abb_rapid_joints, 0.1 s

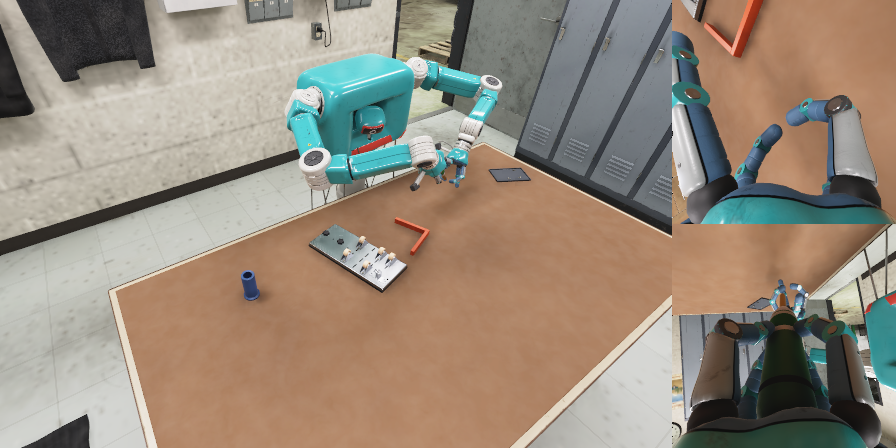R joints 70 44 -47 86 -61 76 89, 473 -60 257, -22 74 -64, -70 33 63, 28, tips 0 -21 121, 22 0 122, 0 20 123, -19 0 122. L joints 58 62 -68 121 -102 44 -109, 411 115 100, 16 -62 -77, -99 -10 -12, 11, tips 0 12 111, 92 0 112, 0 -12 111, -93 0 112. Torso joints 406. Base. Camera 1071 -954 895, -60 48 -65, 63 78 0
T_ROB_R: MoveAbsJ [69.8,43.7,-47.4,86.3,-61.3,75.5,89.4], vmax, fine, tool0;
T_ROB_R: g_MoveTo 27.6;
T_ROB_R: Set_thumb [0.0,-21.2,121.5];
T_ROB_R: Set_index [21.6,0.0,121.9];
T_ROB_R: Set_middle [0.0,19.8,122.7];
T_ROB_R: Set_ring [-19.4,0.0,121.8];
T_ROB_L: MoveAbsJ [58.0,61.7,-67.9,120.6,-101.7,43.7,-108.6], vmax, fine, tool0;
T_ROB_L: g_MoveTo 10.7;
T_ROB_L: Set_thumb [0.0,12.1,110.6];
T_ROB_L: Set_index [92.2,0.0,111.9];
T_ROB_L: Set_middle [0.0,-12.0,111.2];
T_ROB_L: Set_ring [-92.9,0.0,111.6];
Set_torso [405.5];
Set_base [0.0,0.0,0.0];

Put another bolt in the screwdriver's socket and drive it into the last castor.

T_ROB_R: MoveAbsJ [70.4,44.7,-47.3,86.2,-61.8,77.2,86.8], vmax, fine, tool0;
T_ROB_R: g_MoveTo 12.8;
T_ROB_R: Set_thumb [0.0,9.8,100.4];
T_ROB_R: Set_index [-21.4,-5.0,83.9];
T_ROB_R: Set_middle [1.0,-20.2,89.7];
T_ROB_R: Set_ring [20.6,-6.0,87.5];
T_ROB_L: MoveAbsJ [54.2,66.0,-66.8,121.2,-99.6,43.4,-98.6], vmax, fine, tool0;
T_ROB_L: g_MoveTo 10.9;
T_ROB_L: Set_thumb [0.0,12.5,110.5];
T_ROB_L: Set_index [96.2,0.0,109.1];
T_ROB_L: Set_middle [0.0,-11.7,111.2];
T_ROB_L: Set_ring [-95.8,0.0,109.3];
